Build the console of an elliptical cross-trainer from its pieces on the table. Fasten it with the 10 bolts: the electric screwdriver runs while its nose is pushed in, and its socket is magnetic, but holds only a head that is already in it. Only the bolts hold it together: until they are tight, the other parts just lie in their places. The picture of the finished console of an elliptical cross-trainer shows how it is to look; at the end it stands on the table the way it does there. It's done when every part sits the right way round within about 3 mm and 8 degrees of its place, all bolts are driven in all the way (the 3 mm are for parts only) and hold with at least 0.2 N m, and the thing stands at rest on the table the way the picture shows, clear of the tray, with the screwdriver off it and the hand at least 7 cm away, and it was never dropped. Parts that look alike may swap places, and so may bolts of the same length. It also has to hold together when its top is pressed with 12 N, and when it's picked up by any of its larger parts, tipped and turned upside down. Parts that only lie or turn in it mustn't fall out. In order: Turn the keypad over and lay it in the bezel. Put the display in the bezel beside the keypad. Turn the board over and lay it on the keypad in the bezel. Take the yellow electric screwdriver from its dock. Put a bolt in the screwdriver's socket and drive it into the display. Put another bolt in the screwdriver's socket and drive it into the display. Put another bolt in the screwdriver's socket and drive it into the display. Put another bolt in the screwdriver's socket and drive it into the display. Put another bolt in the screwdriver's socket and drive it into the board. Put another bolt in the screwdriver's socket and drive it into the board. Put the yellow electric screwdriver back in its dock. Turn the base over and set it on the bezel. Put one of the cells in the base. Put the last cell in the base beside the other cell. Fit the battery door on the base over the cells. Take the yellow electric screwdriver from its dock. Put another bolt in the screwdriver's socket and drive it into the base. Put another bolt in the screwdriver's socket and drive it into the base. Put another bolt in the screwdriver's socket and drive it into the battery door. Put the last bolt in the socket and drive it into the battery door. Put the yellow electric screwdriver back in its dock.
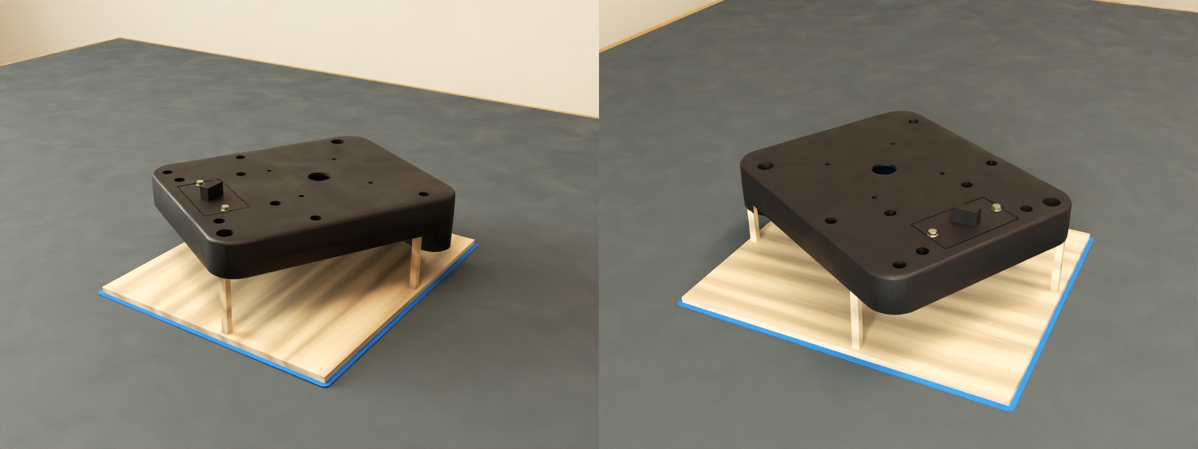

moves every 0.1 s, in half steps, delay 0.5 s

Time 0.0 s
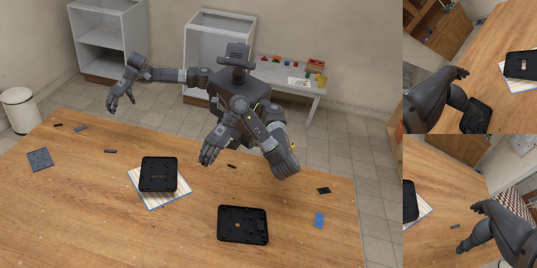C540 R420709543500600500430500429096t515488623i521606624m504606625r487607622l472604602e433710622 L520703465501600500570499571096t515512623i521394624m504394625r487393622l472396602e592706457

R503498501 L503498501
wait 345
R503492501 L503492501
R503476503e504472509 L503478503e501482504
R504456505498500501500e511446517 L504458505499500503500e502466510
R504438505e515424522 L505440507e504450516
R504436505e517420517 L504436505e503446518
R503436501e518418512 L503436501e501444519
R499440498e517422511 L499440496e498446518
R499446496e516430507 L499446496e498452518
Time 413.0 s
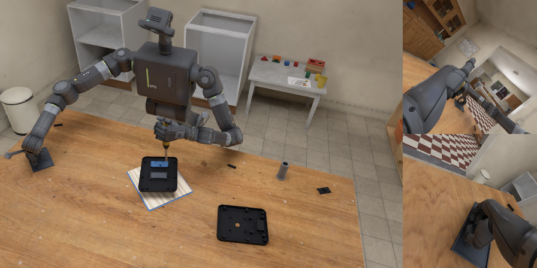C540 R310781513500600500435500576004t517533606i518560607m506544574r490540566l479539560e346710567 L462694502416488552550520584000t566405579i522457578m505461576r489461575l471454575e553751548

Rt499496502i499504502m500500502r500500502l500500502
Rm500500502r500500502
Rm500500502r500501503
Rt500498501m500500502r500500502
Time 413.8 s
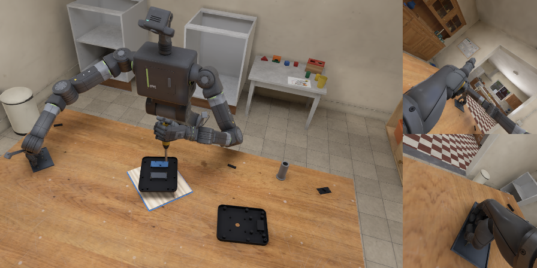C540 R310781513500600500435500576002t517534606i518559607m506544572r490541565l479539559e345710568 L462694502416488552550519584000t566405579i522457578m505461576r489461575l471454575e553751548

Rt500502500i500499501
Rt500505500i500495500
R501498502i501495500
Ri501495500
Ri501495500
Rt500501500
Rt500503500
Rt500501500
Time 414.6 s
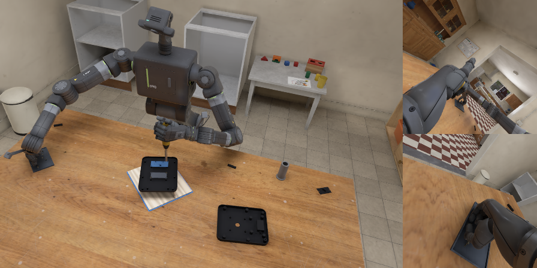C540 R310780513500600500435500576000t517538606i519556608m506544574r490540566l479539560e345710568 L462694502416488552550519584000t566405579i522457578m505461576r489461575l471454575e553751548

Rt500501498i500498498r500500499
R501496502t501503497i501495497m500500497r500500497l500500498
R501494502t501504497i501494496
R501490502i501495497m500500497r500500497l501500497
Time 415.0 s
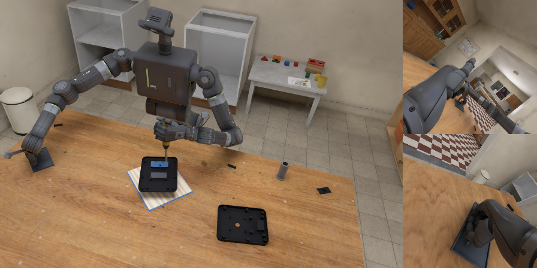C540 R310780513500600500435500576000t517539607i519552608m506544574r490540566l479539560e345710568 L462694502416488552550519584000t566405579i522457578m505461576r489461575l471454575e553751548

R501490502t500505498m500500497r500500497
R501492502m500500497r500500497l501501497
Rm500500497r500500497
Rm500500497r500500497l500500498
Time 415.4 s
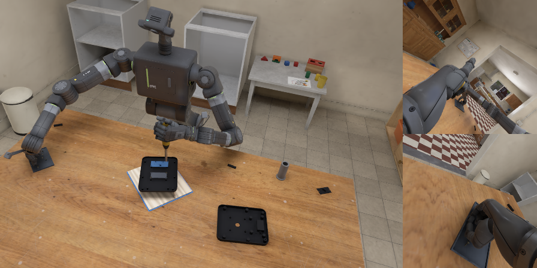C540 R310780513500600500435500576000t518539606i520552608m506544572r490540564l479539558e345710568 L462694502416488552550519584000t566405579i522457578m505461576r489461575l471454575e553751548

R501496502m500500497l500500498
Rm500500497r500501498l500500498
Rm500500497l500501498
Rm500501498r499501498
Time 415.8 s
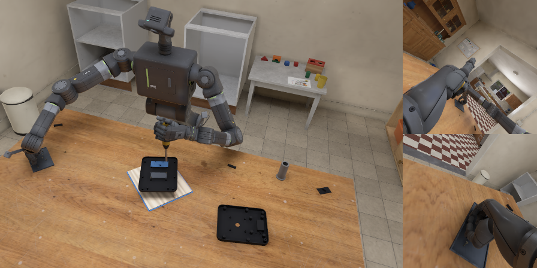C540 R310779513500600500435500576000t518539606i520552608m506544568r490540560l479540555e345710568 L462694502416488552550520584000t566405579i522457578m505461576r489461575l471454575e553751548

Rr499501499
Rm500501499l500501499
Rt501509495i501491494m500500501r500501500l500501500
Rt502515491i503485489
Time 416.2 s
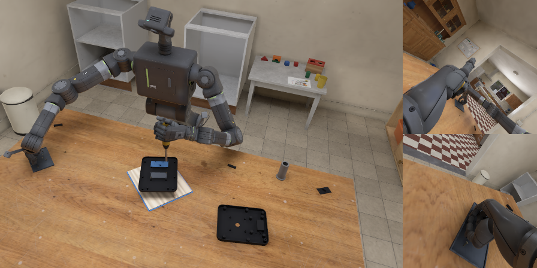C540 R310779513500600500435500576000t518539606i520552608m506544564r491541558l479540552e345710568 L462694502416488552550519584000t566405579i522457578m505461576r489461575l471454575e553751548

R501492502t503519487i504481485r500501500
R501482502 L498496501
R502470504501498497500t503520486m500500499r500501499 L496496502
R507458508502492492500i505481484l500500499 L495496503502500499500
R513458511503482485500 L493496504
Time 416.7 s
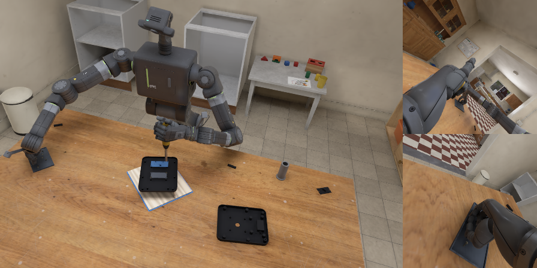C540 R310779513500600500435500576000t518539606i520552608m506545563r490542557l478541551e345710568 L462694502416488552550519584000t566405579i522457578m505461576r489461575l471454575e553751548

R519468515506472477500 L490496503504498498500
R527480517508464468500 L488494504
R531488520510460463500 L488494502504498498500
R534490520509456461500 L486494503504498498500
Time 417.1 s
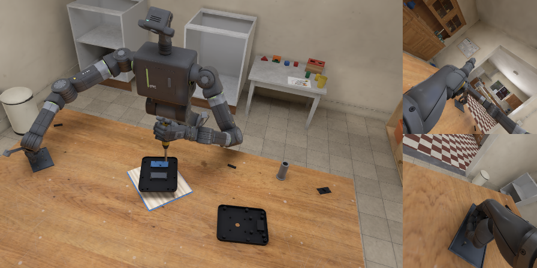C540 R310776514501600500434501575000t517539606i519552608m506545564r490543556l478542552e343708570 L461694502416488552550519585000t566405579i522457578m505461576r489461575l471454575e553751548

R534492520508454459500 L484496504504498500500
R535490518508454459500 L480494506504498500500
R534490516506454460500 L480494504506498499500
R533490514504454461500e491490514 L478492505505496497500
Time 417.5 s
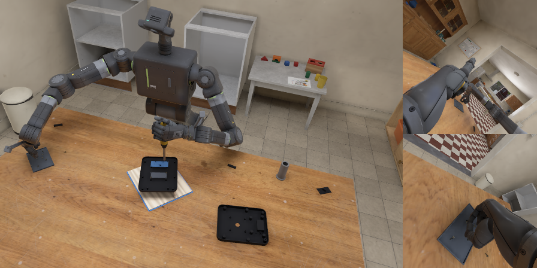C540 R314770516517598506422510561000t517539606i519552608m506545563r490543556l478542551e339705575 L459693502415487551549517585000t566405579i522457578m505461576r489461575l471454575e553750547

R534492516503452460500 L477494503505496497500
R534490513501452461500 L475492504505496497500
R535490511501452463500 L474490503508498498500
R534490509499452464500 L472492506508498498500
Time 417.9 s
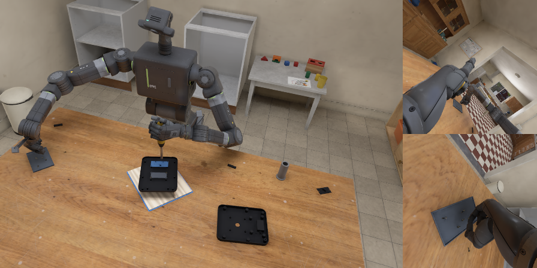C540 R322769520539590520412530537000t517539606i519552608m506545563r490543556l478542551e337704580 L455693502415485550548514586000t566405579i522457578m505461576r489461575l471454575e552750545

R534492509496452463500t503520487 L470492507506498499500
R536492508494452464500 L470492507506496499500
R536490508494452464500 L467490506506496499500
R538488507492452464500i505480483 L464490506506496499500
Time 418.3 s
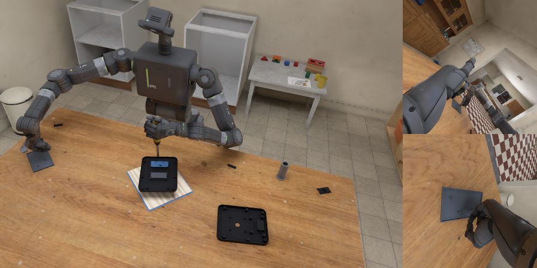C540 R329767524552578536415552509000t517539606i519552608m506545563r490543556l478542551e335703582 L450692502413484548547510588000t566405579i522457578m505461576r489461575l471454575e551749542

R538490507490452465500 L464492506506498499500
R536490508488452465500 L466492505505498497500
R536490508488452465500 L464492506505498497500
R536490508486452466500e499500503 L466490505504496498500
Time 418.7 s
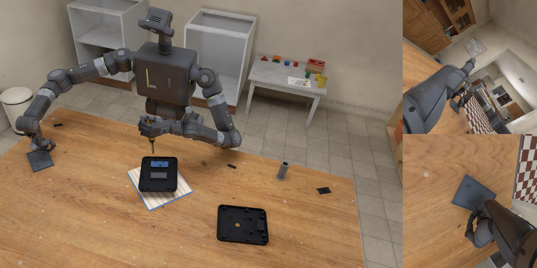C540 R335765526555566552432571482000t517540606i519552608m506545563r490543556l478542551e335704583 L444691503413482545545505589000t566405579i522457578m505461576r489461575l471454575e548749539

R538490507485452467500 L465492503504496498500
R538488507482452467500 L465490503504496498500
R539486504482454467500 L463488504504498498500
R538486502480454467500 L464488506504498498500
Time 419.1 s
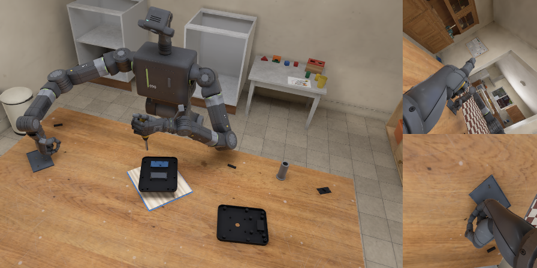C540 R342763528550557565459582459000t517540606i519552608m506545563r490543556l478542551e335705583 L436689504412480543544501590000t566405579i522457578m505461576r489461575l471454575e541750536

R540488503478454468500 L465490503
R539488504476454468500 L465488503502498499500
R539486504474454469500 L464488506
R537486505474456469500 L464490506
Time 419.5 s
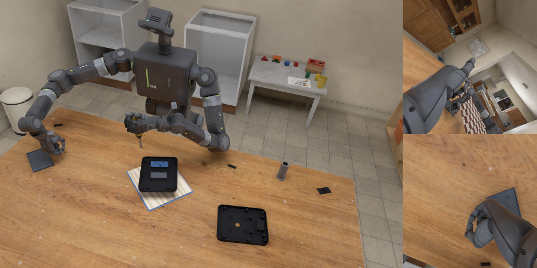C540 R348761529539554574494582443000t517540606i519552608m506545563r490543556l478542551e335706584 L429688504411479541542498591000t566405579i522457578m505461576r489461575l471454575e531752535

R539484504472456470500 L466490505e465496494
R537486505470458470500 L466490505e476490486
R538486502468458470500 L466490505e486484478
R536486503466460471500 L466492505e488482474
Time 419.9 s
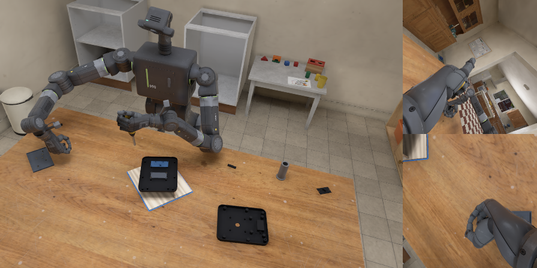C540 R354760530528558576530570435000t517540606i519552608m506545563r490543556l478542551e336708585 L421686504411479540541496591000t566405579i522457578m505461576r489461575l471454575e522753534

R537484501466460471500 L466492505497498499500e490480473
R535486502464462472500 L466492505e490480473
R537486501464460472500 L466490505497500499500
R533486503462462473500 L465488503497502499500e474486482
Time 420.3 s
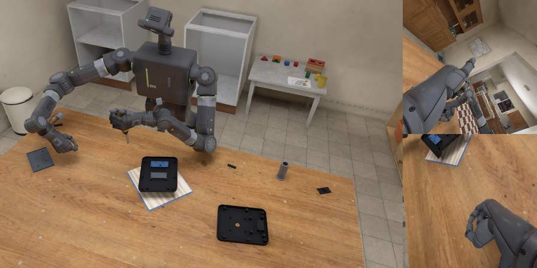C540 R361758530519568571561548437000t517540606i519552608m506545563r490543556l478542551e336710586 L414685505411479540541496591000t566405579i522457578m505461576r489461575l471454575e517751532

R532484501461464473500 L464488506496502500500
R530484502459466474500 L465488503496500500500
R530486500456466474500 L465488503494500501500
R530486500456466474500 L465488503493502499500
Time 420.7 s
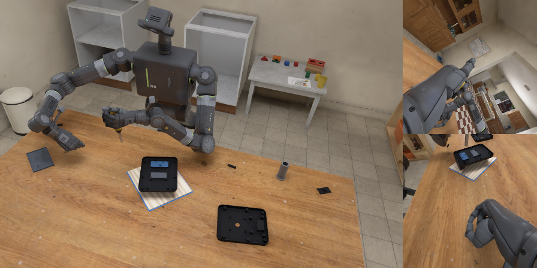C540 R367756529515580558584521449000t517540606i519552608m506545563r490543556l478542551e336712588 L407684506410479539541498591000t566405579i522457578m505461576r489461575l471454575e515747527

R530488500454468475500i505480482e499508514 L466490505495502498500
R532488501453470475500 L466488505495502498500
R530490502454472477500 L464490506493502499500e475480486
R530490500454472477500 L465490503491504500500
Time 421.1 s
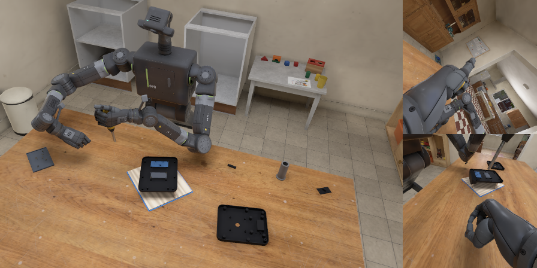C540 R373754529518590539595494470000t517540606i519552608m506545563r490543556l478542551e336714590 L400682506411479541542500591000t566405579i522457578m505461576r489461575l471454575e508745526

R529492496451472476500 L467490502493504499500
R531494495449474477500 L469490501493504499500
R529492496447476478500 L471490504493504499500
R529490496448478480500t503519487 L471492504493504499500
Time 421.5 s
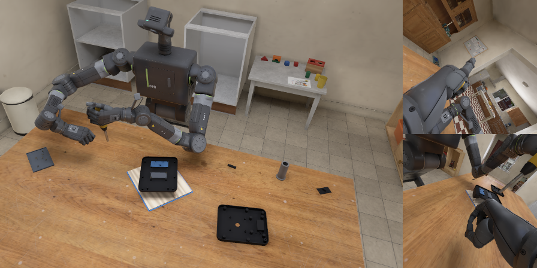C540 R379753527528595515596472496000t517540606i519552608m506545563r490543556l478542551e336716594 L392681507412481543543504590000t566405579i522457578m505461576r489461575l471454575e502742524

R530490493446480479500 L472490504493504499500
R529490491446480479500 L472490504492502498500
R528492489444482480500 L476490502492502498500
R527492488445484482500e511522508 L477492503492504498500
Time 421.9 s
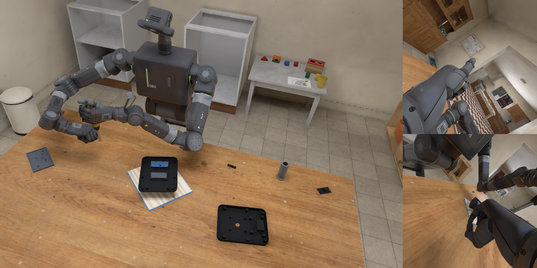C540 R385751525542590490589461524000t517540606i519552608m506545563r490543556l478542551e337720596 L385680507413483546546508589000t566405579i522457578m505461576r489461575l471454575e499738521

R528494485445486482500 L480492501493504499500
R526492481443486483500 L481492503493504499500
R527494479441488484500 L484496504
R527496479442490486500 L486500503495502498500
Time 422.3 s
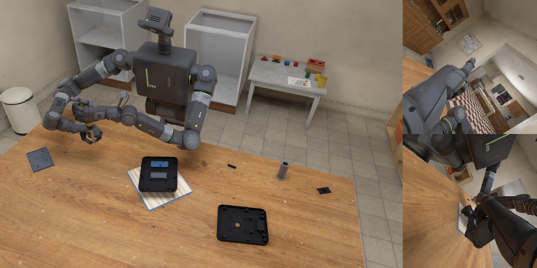C540 R390749523556576466579463549000t517540606i519552608m506545563r490543556l478542551e339725599 L379679508414485549548512587000t566405579i522457578m505461576r489461575l471454575e495733518

R529498478447490486500 L490506503
R534494475454492486500e525530482 L496508502
R542490468465494489500 L501508502
R542490468477496494500 L501506502
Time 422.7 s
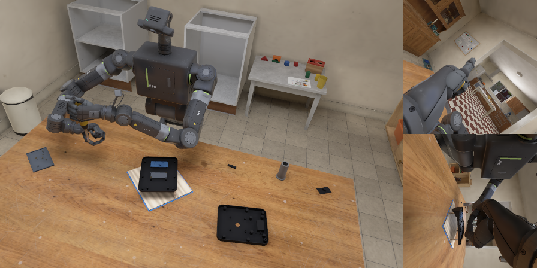C540 R396748518568552448569477568000t517540606i519552608m506545563r490543556l478542551e342730600 L375678508416488552550516585000t566405579i522457578m505461576r489461575l471454575e494729515

R536490474 L501504502
R525494484 L502504504
hold
Rt503519488
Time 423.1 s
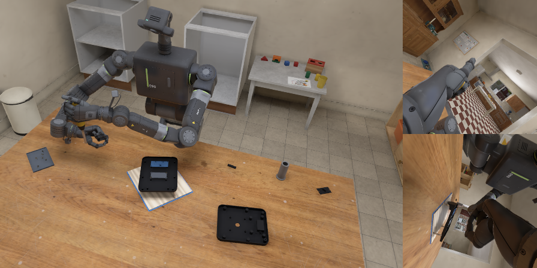C540 R401746513575526439564495577000t517540606i519552608m506545563r490543556l478542551e347737597 L373680508416489553551517584000t566405579i522457578m505461576r489461575l471454575e493728515

hold
L503496501
R503496501
hold
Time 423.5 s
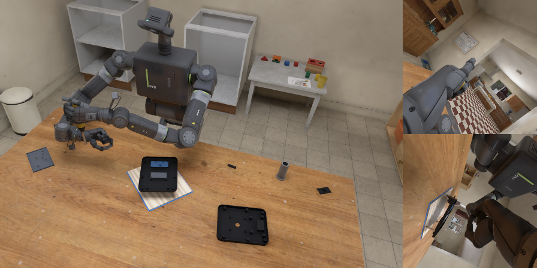C540 R407745508577520439563500578000t517540606i519552608m506545563r490543556l478542551e350739593 L372682508416489553551517584000t566405579i522457578m505461576r489461575l471454575e493729515

hold
R503498501
hold
hold
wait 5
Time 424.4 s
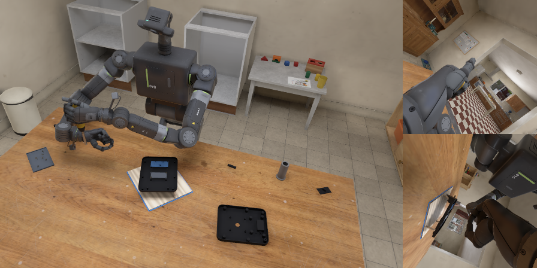C540 R408745508576520439563500578000t517540606i519552608m506545563r490543556l478542551e350738592 L372682508416489553551517585000t566405579i522457578m505461576r489461575l471454575e493729515

Ri505480481
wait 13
L513498507497504499500
L525500514497510499500
L540502519498518501500e564440450
L550504525500522500500
L556508524499524498500e589344425
L561510524499524498500
L564508522499524498500
L563508525499526498500
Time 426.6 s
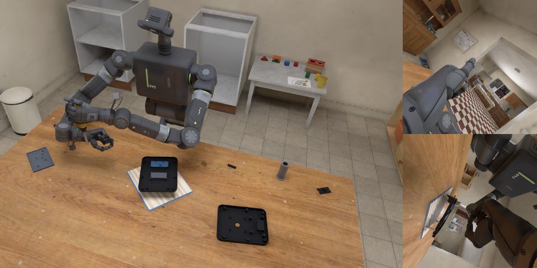C540 R407745508576520439563500578000t517540606i519552608m506545563r490543556l478542551e350738592 L376682511419489558556518581000t566405579i522457578m505461576r489461575l471454575e499725511

L555506527499524498500
L549504524499522498500
L535506519499518498500
L525506512497512499500
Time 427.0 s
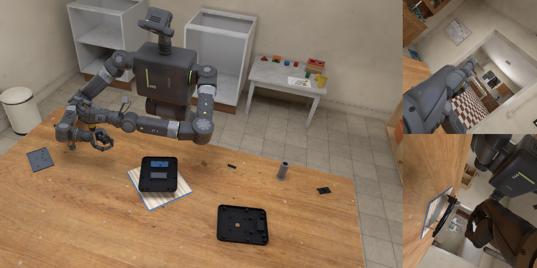C540 R408745508576520439563500578000t517540606i519552608m506545563r490543556l478542551e350739593 L387685515429488569567517572000t566405579i522457578m505461576r489461575l471454574e514698500

L514506509
hold
hold
hold
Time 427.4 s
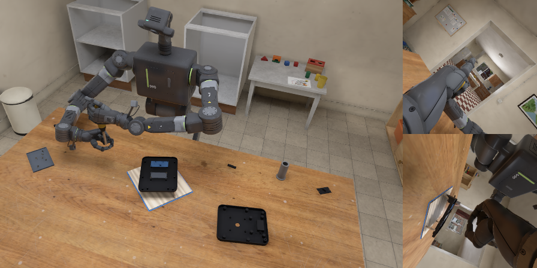C540 R408745508576520439563500578000t517540606i519552608m506545563r490543556l478542551e350739593 L397686520439488578577517562000t566405579i522457578m505461576r489461575l471454574e520686499

hold
hold
hold
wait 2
Rt503518489
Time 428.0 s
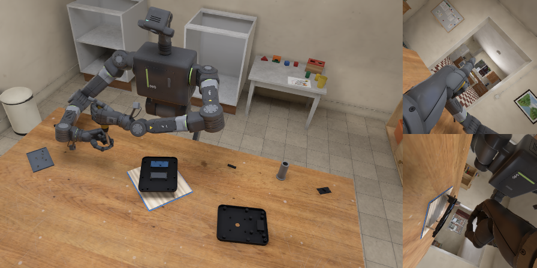C540 R408745508576520439563500578000t517540606i519552608m506545563r490543556l478542551e350738593 L398688520441489580578517560000t566405579i522457578m505461576r489461575l471454574e520685499

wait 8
Ri505480480
hold
R503494501
R503488501
R505484502
R505484502
R505486502
R503488501
R501490502
R501492502
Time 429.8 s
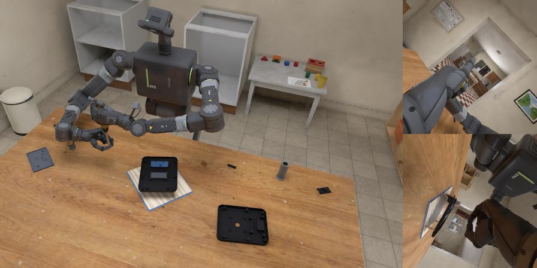C540 R408743508576520439563500578000t517540606i519552608m506545563r490543556l478542551e350738592 L398688520441489580578517560000t566405579i522457578m505461576r489461575l471454574e520685499

R501492502
R503492501
R503492501
R504494503 Li500501496
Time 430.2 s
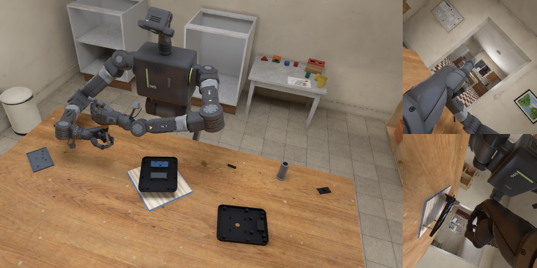C540 R408741508576520439563500578000t517540606i519552608m506545563r490543556l478542551e350738592 L398688520441489580578517560000t566405579i522457578m505461576r489461575l471454574e520685499

hold
R502496504
Li500501495
hold
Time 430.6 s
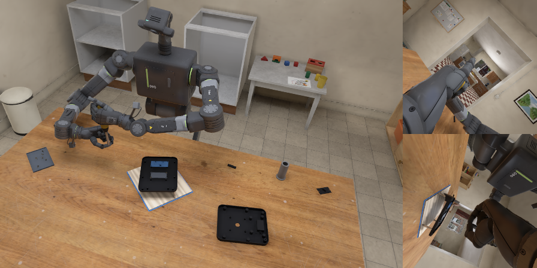C540 R408740508576520439563500578000t517540606i519552608m506545563r490543556l478542551e349738592 L398688520441489580578517560000t566405579i522457578m505461576r489461575l471454574e520685499

R503496501
R503498501
hold
hold
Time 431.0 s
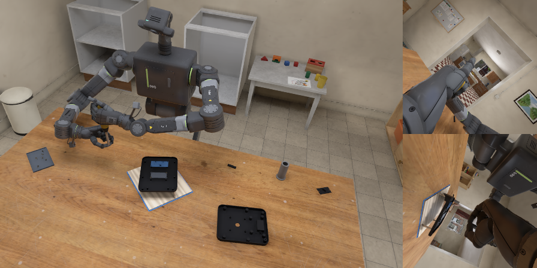C540 R408740508576520439563500578000t517540606i519552608m506545563r490543556l478542551e349737592 L398688520441489580578517560000t566405579i522458578m505461576r489461575l471454574e520685499

Ri505479480
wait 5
R504498503
R503500501
hold
R503500501
hold
hold
hold
hold
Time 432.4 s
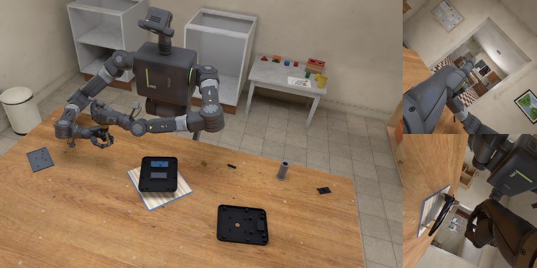C540 R408740508576520439563500578000t517539606i519551608m506545563r490543556l478542551e349738592 L398688520441489580578517560000t566405579i521458578m505461576r489461575l471454574e520685499

hold
hold
hold
hold
hold
Ri505479479
hold
hold
hold
hold
hold
Rt502518490
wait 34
R501498502
Rt501511495i503486488
Rt500502499i500497498
Rt500499500i500501500
Rt500498500i500502500
Rt500497500i500503500
Rt500496500i499505500m500500501r500500501l500500501
